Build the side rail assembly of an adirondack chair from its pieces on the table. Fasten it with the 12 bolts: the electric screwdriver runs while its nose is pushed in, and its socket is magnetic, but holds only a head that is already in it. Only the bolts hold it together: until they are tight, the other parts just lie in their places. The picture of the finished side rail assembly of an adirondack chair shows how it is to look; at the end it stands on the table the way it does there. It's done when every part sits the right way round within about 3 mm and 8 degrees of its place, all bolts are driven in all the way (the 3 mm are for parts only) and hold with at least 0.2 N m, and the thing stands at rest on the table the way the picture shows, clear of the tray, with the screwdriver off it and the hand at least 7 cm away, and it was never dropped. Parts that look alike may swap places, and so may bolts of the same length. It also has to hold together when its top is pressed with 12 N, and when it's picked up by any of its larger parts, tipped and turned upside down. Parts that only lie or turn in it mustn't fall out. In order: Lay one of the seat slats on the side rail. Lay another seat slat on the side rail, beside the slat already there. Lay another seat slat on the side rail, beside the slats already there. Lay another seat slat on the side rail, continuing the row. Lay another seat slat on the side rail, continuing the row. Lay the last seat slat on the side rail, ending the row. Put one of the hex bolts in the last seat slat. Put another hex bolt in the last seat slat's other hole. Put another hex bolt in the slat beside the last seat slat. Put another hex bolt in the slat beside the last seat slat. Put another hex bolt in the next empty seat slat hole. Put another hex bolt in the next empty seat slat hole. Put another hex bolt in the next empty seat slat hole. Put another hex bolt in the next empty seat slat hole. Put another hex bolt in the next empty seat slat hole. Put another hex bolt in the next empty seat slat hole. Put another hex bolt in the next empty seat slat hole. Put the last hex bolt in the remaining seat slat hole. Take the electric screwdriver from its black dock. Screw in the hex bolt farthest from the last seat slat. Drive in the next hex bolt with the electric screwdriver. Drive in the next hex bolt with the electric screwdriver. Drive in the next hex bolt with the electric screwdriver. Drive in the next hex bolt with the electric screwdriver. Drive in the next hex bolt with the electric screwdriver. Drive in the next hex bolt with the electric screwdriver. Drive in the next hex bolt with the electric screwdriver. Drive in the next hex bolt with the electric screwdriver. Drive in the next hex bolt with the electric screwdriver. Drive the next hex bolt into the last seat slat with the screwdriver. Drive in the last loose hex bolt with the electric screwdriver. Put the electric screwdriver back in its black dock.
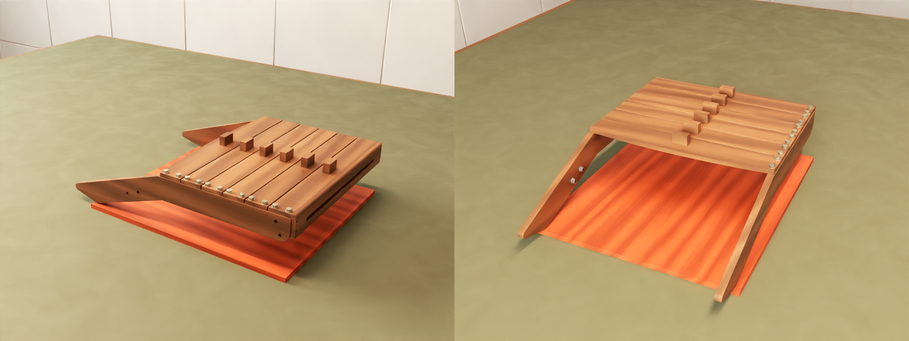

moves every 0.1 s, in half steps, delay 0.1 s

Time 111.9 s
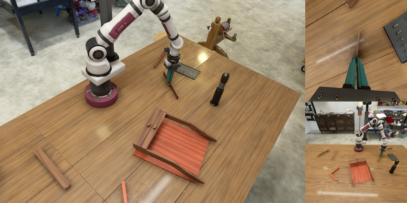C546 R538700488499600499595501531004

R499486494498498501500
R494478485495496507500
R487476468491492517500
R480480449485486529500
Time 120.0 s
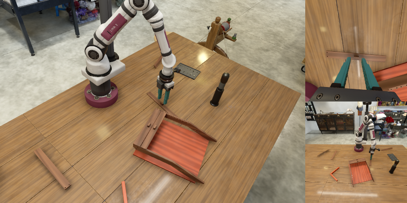C546 R526697445499600500563501422034

R500516500
R502520499
R502520499
R500516500
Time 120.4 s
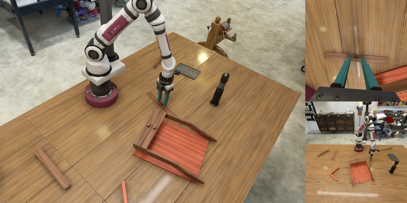C546 R526700445499600500563501422034

R500510500
hold
R500502500
R500500500500498500475
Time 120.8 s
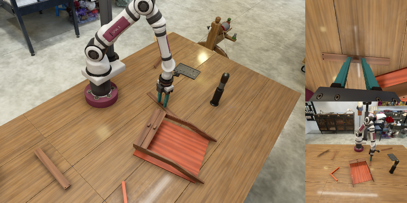C546 R526703445499600500563501422034

R500500500
hold
hold
hold
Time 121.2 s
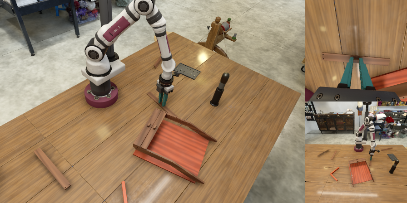C546 R526703445499600500564501423017

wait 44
R500498500
R500492500
R502482499500502500500
R507472496
R515458489500504500500
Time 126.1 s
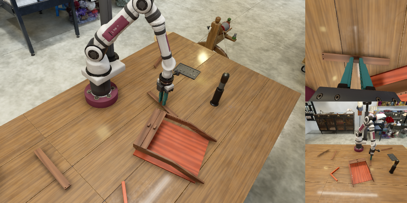C546 R527701445499600500563501423017

R524444482500508500500
R535434473500512500500
R543428466498514501500
R548428459498518501500
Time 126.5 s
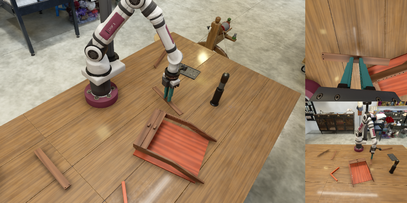C546 R533687440499600501558501418017

R549434452500524500500
R539446443500528500500
R523462432498534501500
R501476421497542499500
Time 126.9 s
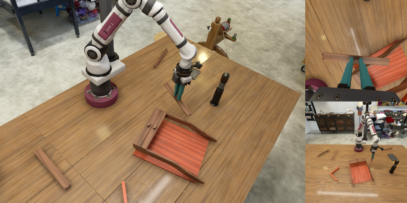C546 R541675431499600501544502410017

R477490414497548499500
R460500413498552501500
R450504411498556501500
R443508412498556501500
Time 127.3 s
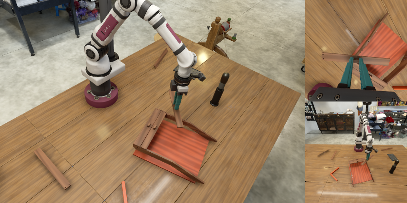C546 R538672414499600502511502401017

R444514417498552501500
R450520425497548502500
R460528438497540502500
R469534453498528501500
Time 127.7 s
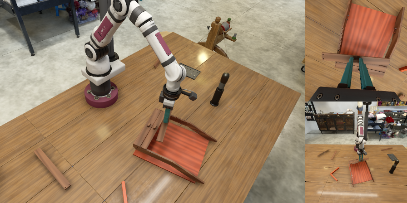C546 R526675395500600501469501405017

R481536471498518501500
R489532485498510501500
R497520495
R499510498
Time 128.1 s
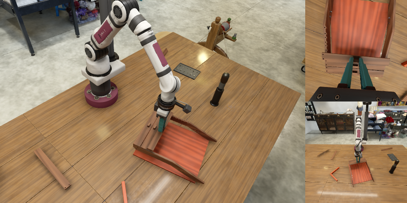C546 R522682389500600501458501409017

R500504500
hold
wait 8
R500502500
R498504501
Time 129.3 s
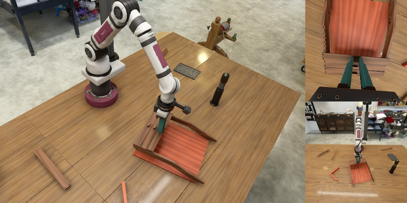C546 R522683389500600501458501409017

R498506501
R500506500
R500506500
R498506501
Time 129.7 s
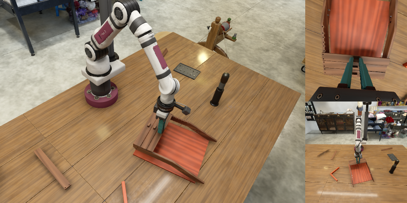C546 R522684389500600501458501409017

hold
R498502501
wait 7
R500502500500500500517
hold
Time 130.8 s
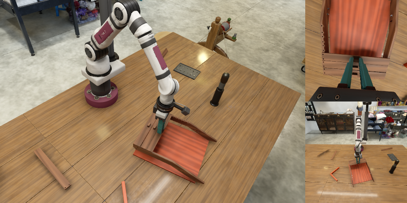C546 R522685390500600501458501409017

hold
hold
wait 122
R500498500
R500494500
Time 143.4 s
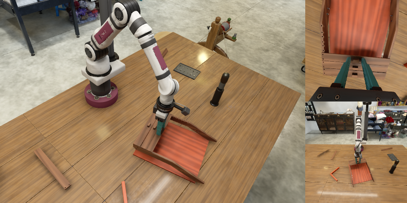C546 R522685390500600501458501409034

R500490500
R497484499
R492478498
R476476490500502500500
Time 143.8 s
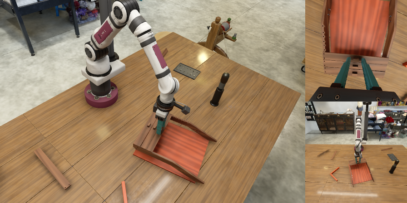C546 R522683390500600501458501409034

R458476482500504500504
R436482472500506500500
R420490465501508502500
R409498462501508502500
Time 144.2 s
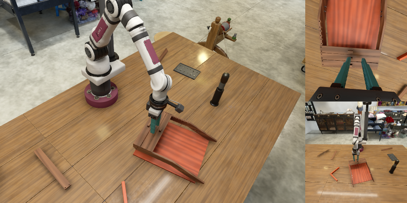C546 R513678386501600501456501410034

R404502460499508503500
R401508459499508503500
R400512458499508503500
R400518458499508503500
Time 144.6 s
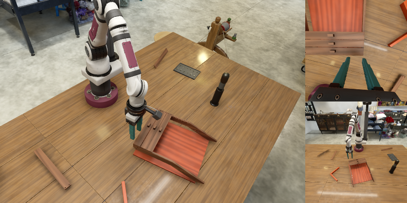C546 R493678377501600501450502413038

R403520458499508503503
R404522460498508504500
R404522460498508504495
R404522460499508503500
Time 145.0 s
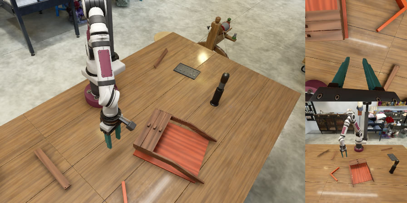C546 R472683369501600501445502416041

R403522458499508503500
R403524458498508504500
R406524459498508504500
R406522459499508503500
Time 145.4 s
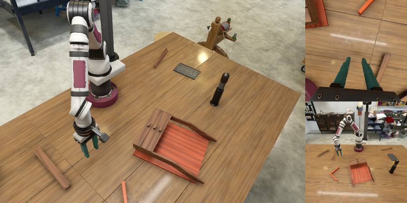C546 R452687360501600501440502420035

R403522458499508503500
R406524459498508504500
R412526462499508503500
R429526469499506503500
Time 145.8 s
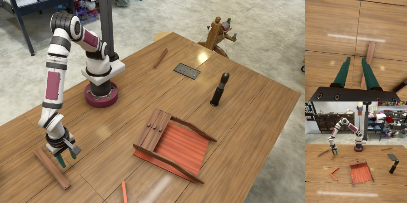C546 R432692351501600502435502424035

R448524477
R467518486497502502500
R484514493
R494508497
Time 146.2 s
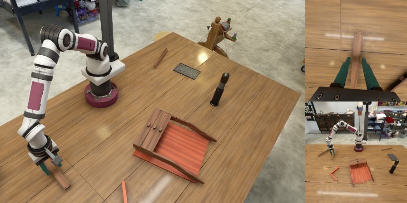C546 R420697347501600501433501426035

hold
hold
hold
hold
hold
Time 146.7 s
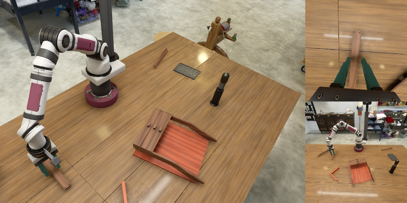C546 R419698346500600500433500426035

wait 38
R502502499
R503506501
R504512502
R505518502
R505520502
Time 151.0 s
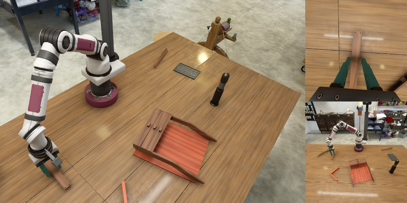C546 R420700346500600501433500426035

R503518501
R502514499
R500510500
R499504498
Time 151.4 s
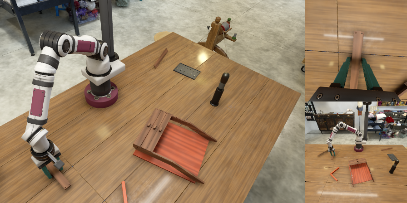C546 R421704346500600501433500426035

R495498496
R492494491
R489492488
R488490486
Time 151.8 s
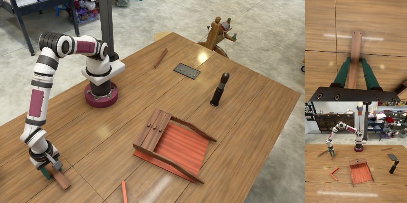C546 R419703345500600501433501426035

R488490486
R489492488
R492494491
R494496494
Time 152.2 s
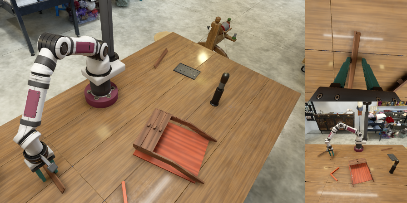C546 R417701342500600501433501426035

hold
hold
R502498499500500500464
hold
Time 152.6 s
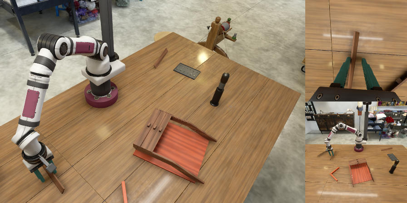C546 R416701342500600501433500426035

R500500500
hold
hold
hold
